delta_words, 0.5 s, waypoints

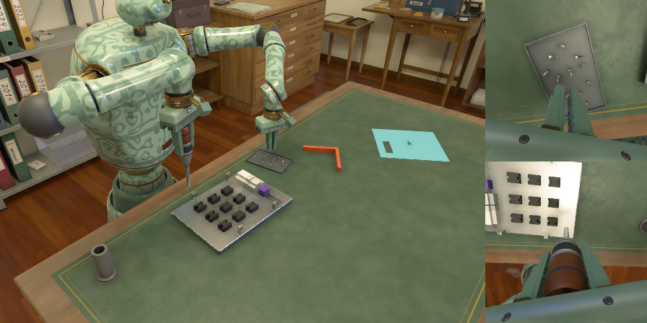R -152 508 809, 0 100 0, -45 0 -89, 38. L 98 711 1129, 0 100 -1, -90 0 -44, 7. Base. Camera 775, 0 57 82, 100 1 0

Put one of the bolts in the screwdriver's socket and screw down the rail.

R up 1 close 10 L right 6 down 33 away 16 tipaway 1 cw 2 open 1 B500500500
